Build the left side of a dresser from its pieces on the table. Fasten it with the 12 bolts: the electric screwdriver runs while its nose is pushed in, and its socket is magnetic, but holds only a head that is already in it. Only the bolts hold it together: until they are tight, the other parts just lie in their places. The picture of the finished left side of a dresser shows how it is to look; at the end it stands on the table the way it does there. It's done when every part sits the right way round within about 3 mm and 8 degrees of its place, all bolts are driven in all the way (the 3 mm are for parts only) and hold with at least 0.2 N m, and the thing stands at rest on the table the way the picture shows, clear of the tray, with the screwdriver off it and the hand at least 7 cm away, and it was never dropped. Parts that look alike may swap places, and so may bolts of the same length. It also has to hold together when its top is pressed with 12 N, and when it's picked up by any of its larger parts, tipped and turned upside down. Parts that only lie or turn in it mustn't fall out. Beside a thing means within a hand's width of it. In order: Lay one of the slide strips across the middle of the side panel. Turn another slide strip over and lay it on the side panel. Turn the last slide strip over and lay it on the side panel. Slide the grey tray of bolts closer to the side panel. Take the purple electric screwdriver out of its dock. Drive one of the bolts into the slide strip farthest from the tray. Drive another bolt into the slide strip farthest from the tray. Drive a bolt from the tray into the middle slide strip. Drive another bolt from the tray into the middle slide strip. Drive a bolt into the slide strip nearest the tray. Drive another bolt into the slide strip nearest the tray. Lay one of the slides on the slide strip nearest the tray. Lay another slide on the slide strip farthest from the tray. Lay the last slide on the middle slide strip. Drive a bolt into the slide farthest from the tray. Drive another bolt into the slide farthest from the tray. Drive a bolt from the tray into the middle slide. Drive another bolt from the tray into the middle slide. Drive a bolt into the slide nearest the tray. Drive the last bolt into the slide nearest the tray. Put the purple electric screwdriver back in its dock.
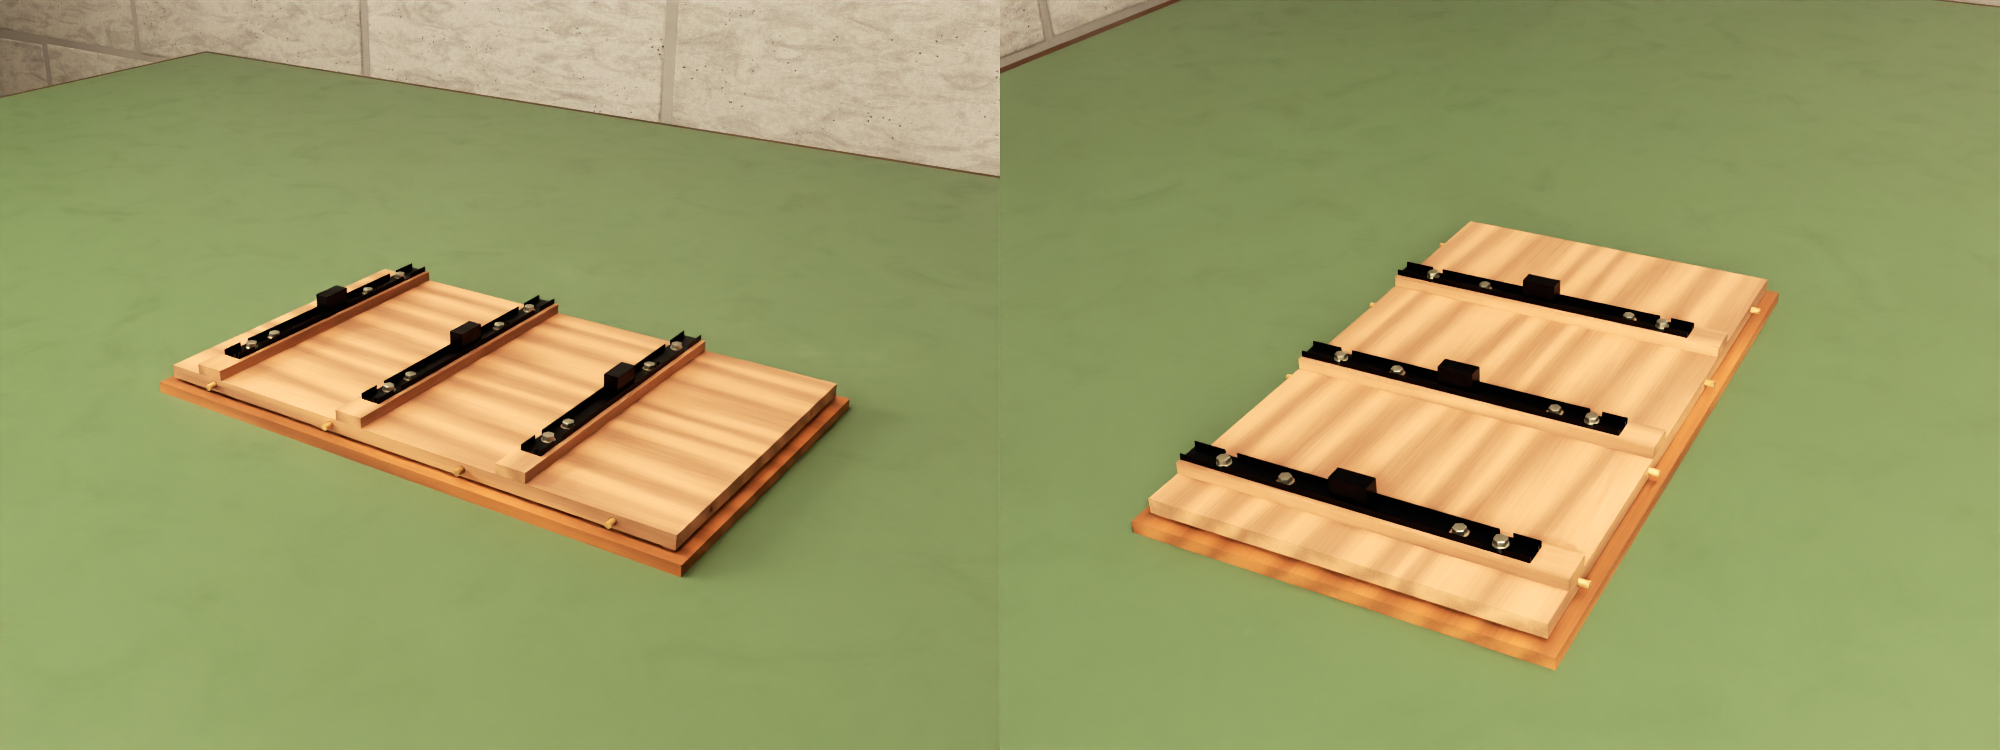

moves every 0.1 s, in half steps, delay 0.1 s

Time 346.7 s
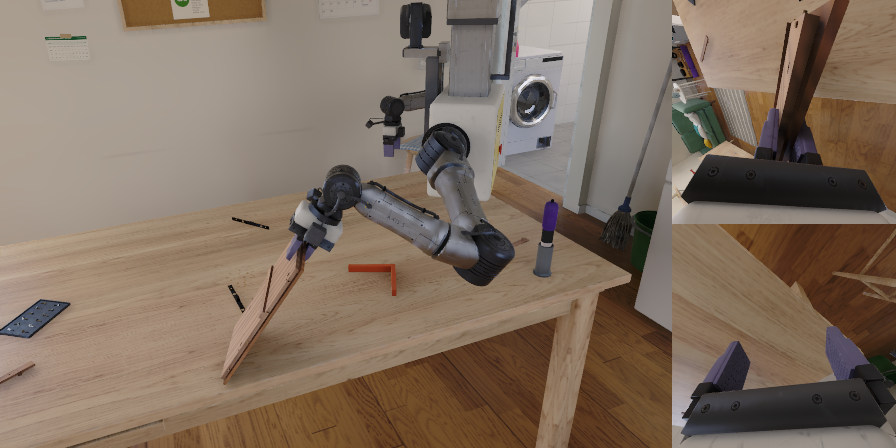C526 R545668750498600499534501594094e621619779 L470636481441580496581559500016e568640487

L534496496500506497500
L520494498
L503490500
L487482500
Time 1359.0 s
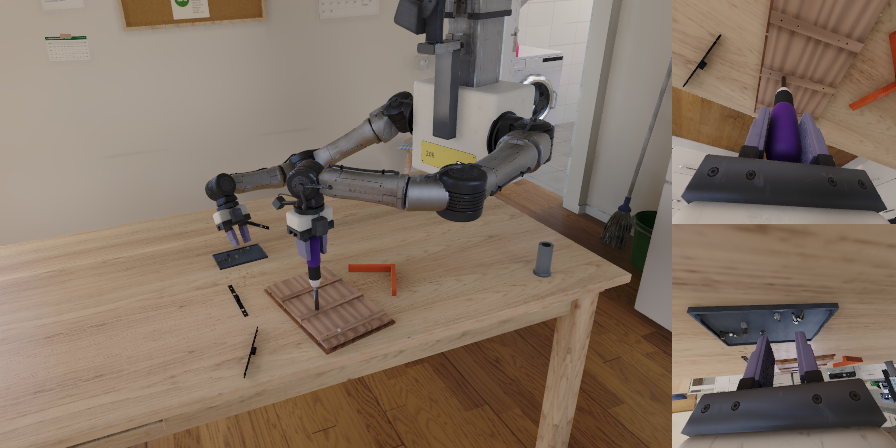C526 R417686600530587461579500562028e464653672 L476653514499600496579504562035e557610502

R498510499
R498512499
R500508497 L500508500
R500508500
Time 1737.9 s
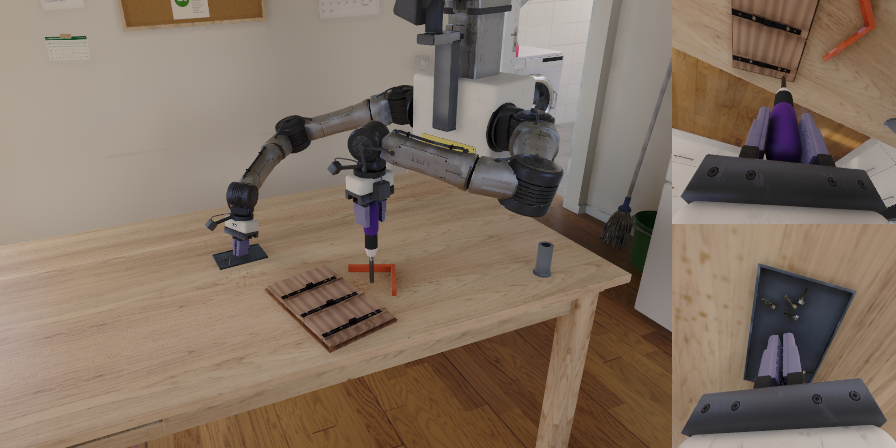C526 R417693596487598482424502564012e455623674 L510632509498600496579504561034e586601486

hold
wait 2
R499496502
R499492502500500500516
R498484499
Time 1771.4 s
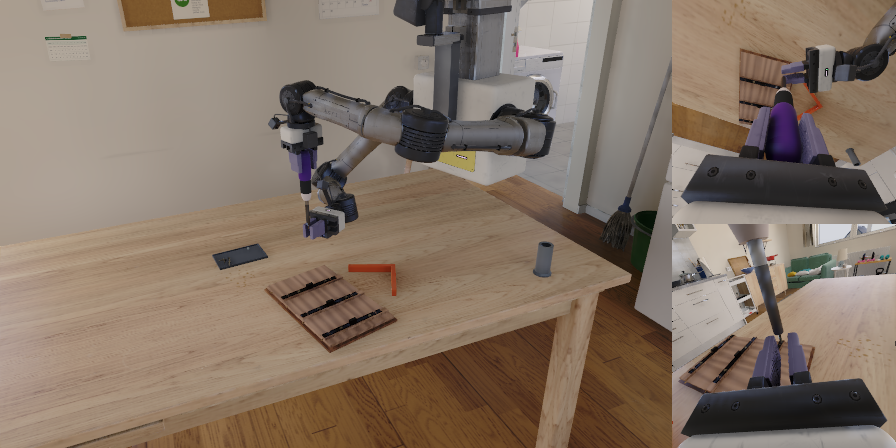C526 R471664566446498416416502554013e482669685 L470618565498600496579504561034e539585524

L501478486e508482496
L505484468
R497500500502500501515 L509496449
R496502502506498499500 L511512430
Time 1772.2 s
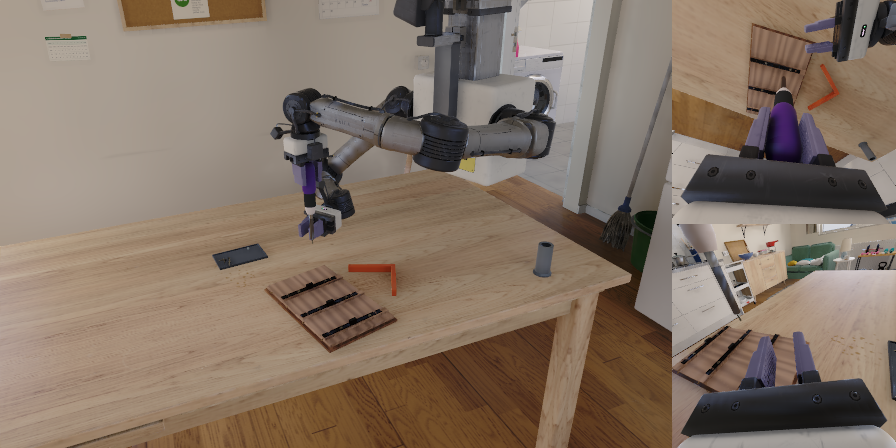C526 R467665569449510415414494551028e476662688 L475622541498600496579504561034e549588510

R468518521537490498500e452426519 L517532407
R469516524537490498500 L518532408
R468516525537490498500 L519532411
R469520524538490497500 L519532414
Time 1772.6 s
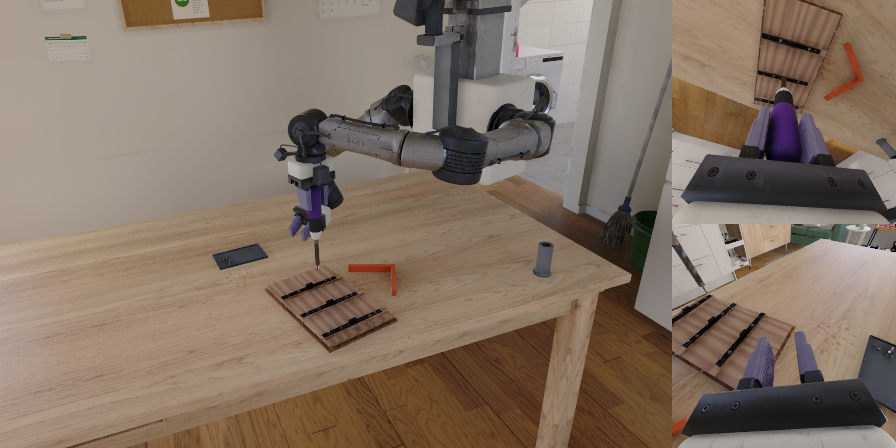C526 R461669575456534417410483541028e467647692 L479630521498600496579504561034e558592502

R469518524540490498500 L516530411
R469516524538490499500 L514530407
R472516526537490498500 L513528409e524512483
R474518528538490497500 L515532415
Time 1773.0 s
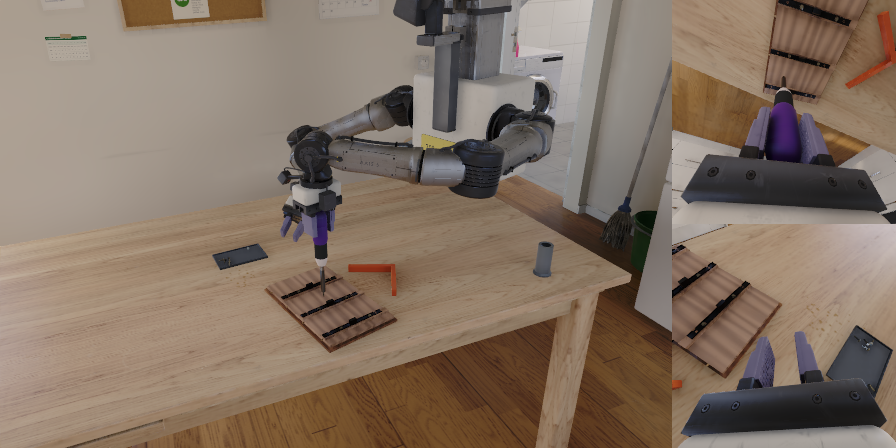C526 R454673580462557427408474528028e461635693 L482637502498600496579504561034e564596497

R470518525540490498500e481446492 L514530430
R469514524538490499500 L511528447
R468514525537490498500 L506522466
R468518528538490497500 L505516484
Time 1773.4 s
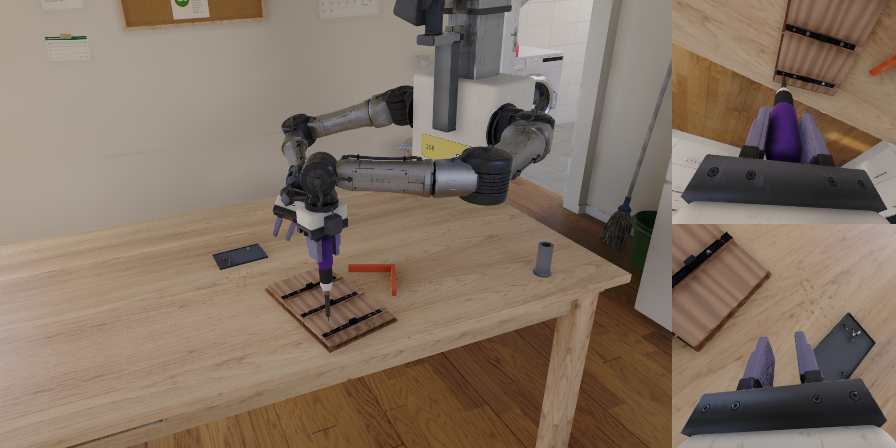C526 R448676586468576443406469512028e457625691 L484643490498600496579504561034e567599495

R469514529538490499500 L502506497
R469512527538490499500 L500500500
R469512527537490498500
R469514527537490498500
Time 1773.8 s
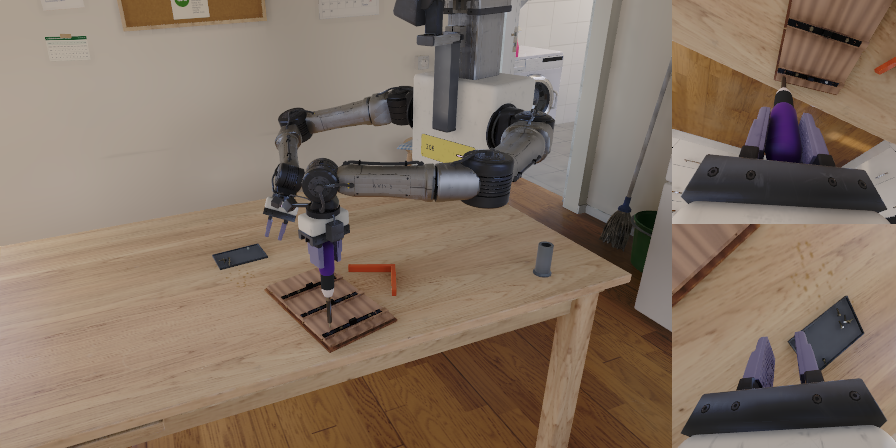C526 R441678593472589464405469496028e455619687 L485644489498600496579504561034e567600494

R468516528538490499500
R466516527538490499500
R468512525538490499500
R469512527538490499500
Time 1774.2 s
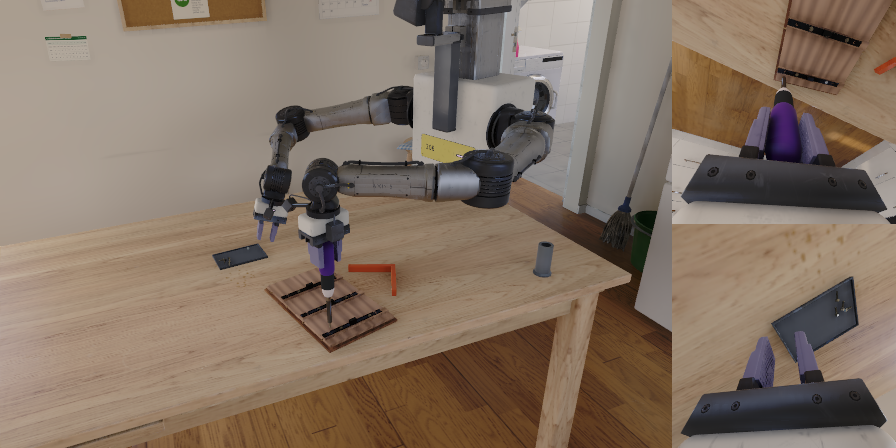C526 R434681599475596488406473480028e454617681 L485644489498600496579504561034e567600495

R469510527537490498500
R468510528537492498500e494486462
R468510528538492499500
R467510530538490499500
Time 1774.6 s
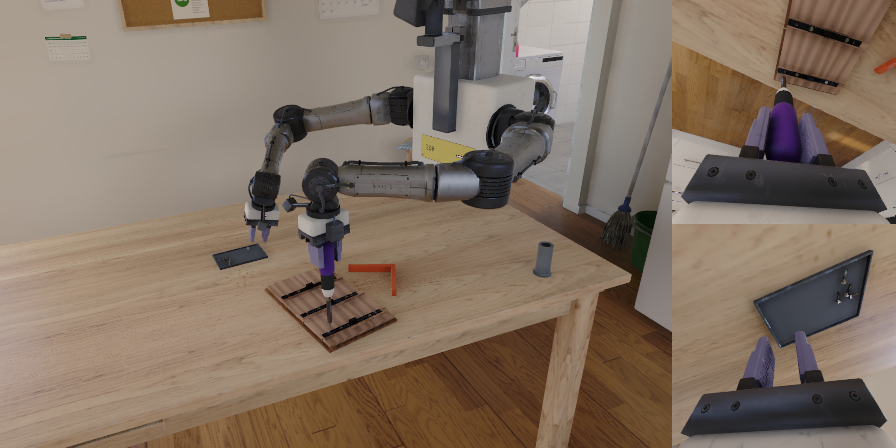C526 R427683605476596514407482467028e453614673 L485644489498600496579504561034e567600495

R468512531538490499500
R469512529538490499500
R470508525536490500500
R473506522531492499500
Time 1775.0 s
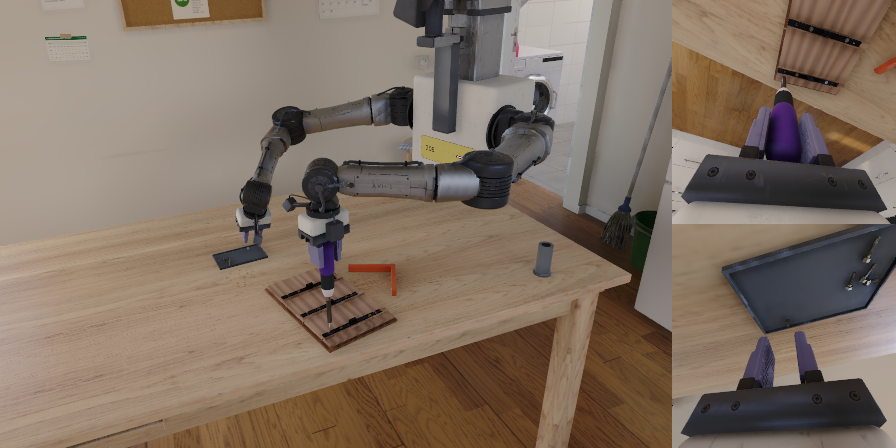C526 R420685611475589538410493456028e453615665 L485644489498600496579504561034e567600495

R478504518526494500500
R486504512518496499500
R492502507510496500500
R496500502
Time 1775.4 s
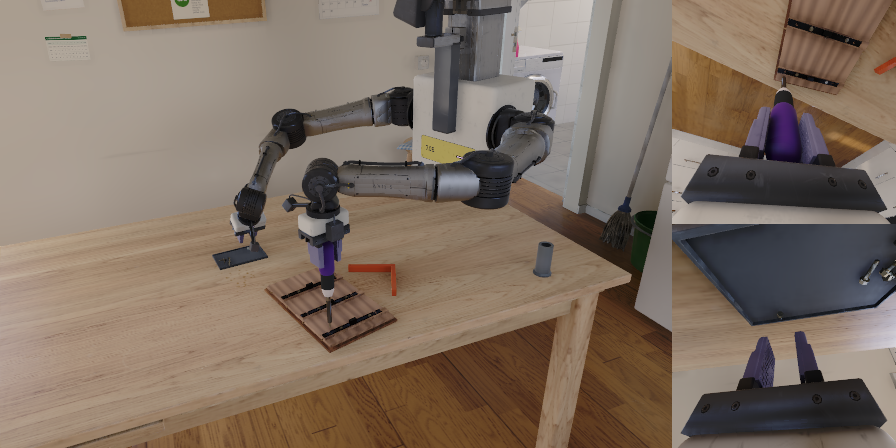C526 R417686614474583549412500453028e453615661 L485644489498600496579504561034e567600495

hold
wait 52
L500500500
L500504500
L499506502
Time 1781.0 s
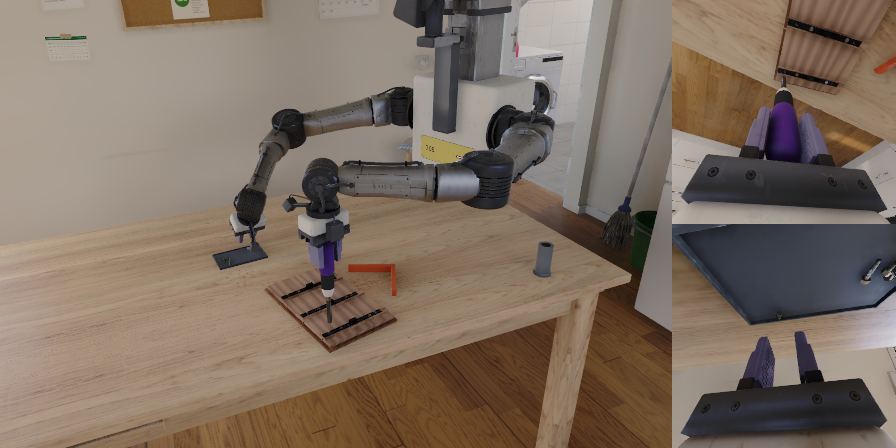C526 R416685614473583549412500452028e453615661 L485645489498600496579504561034e567601495

L499506502
L499504504
L499506504
L499506504
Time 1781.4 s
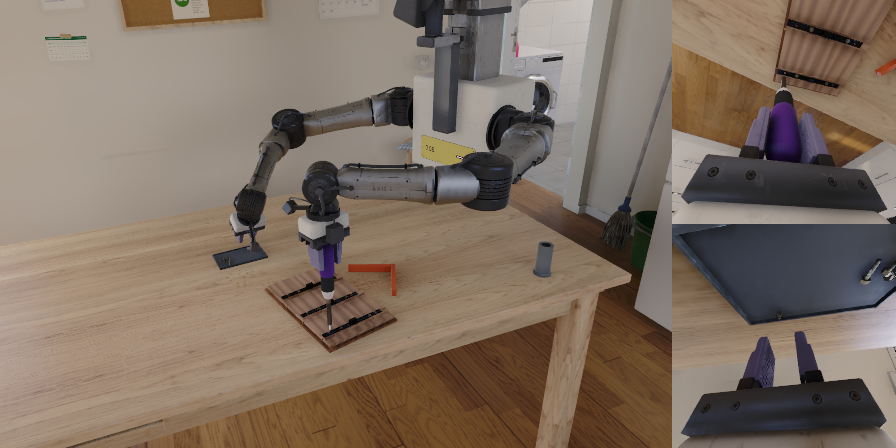C526 R416685614473583549412500452028e453615661 L485646490498600496579504561034e567602495

L499506502
L500506500
L500508500
L500508500
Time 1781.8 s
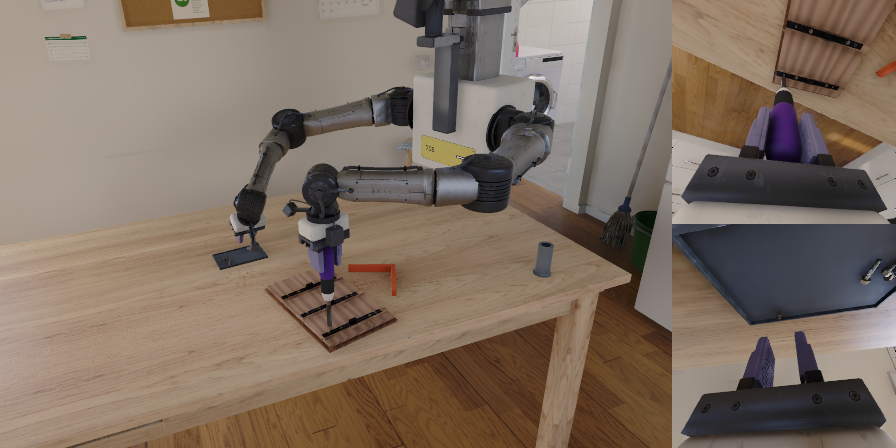C526 R416685614473583549412500452028e453615661 L485648490498600496579504561034e567603495

L500508500
L500506500
L500504500
L500504500
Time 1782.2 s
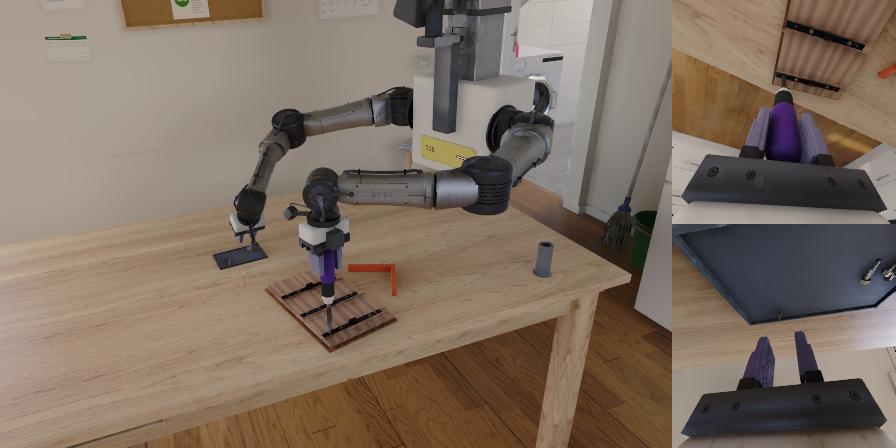C526 R416685614473583549412500452028e453615661 L485650491498600496579504561034e567604494

L500504500
L500504500
L497502500
hold
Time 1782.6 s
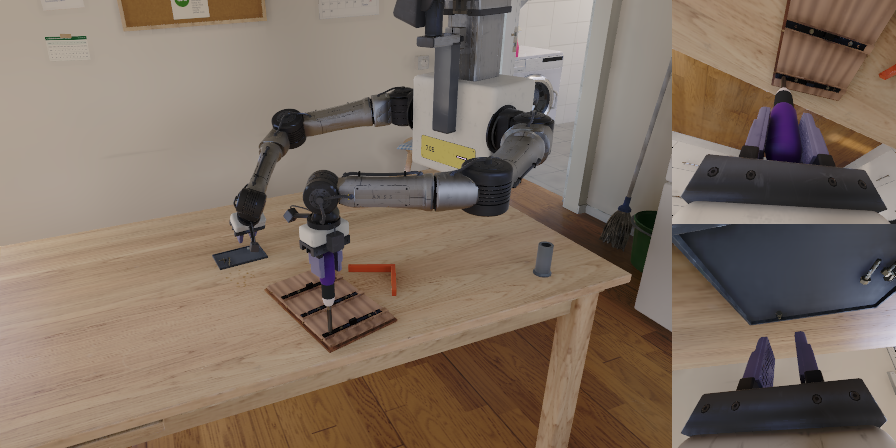C526 R416685614473583549412500452028e453615661 L485652491498600496579504561034e567604495

hold
L500498500
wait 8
L501498498
L500496497
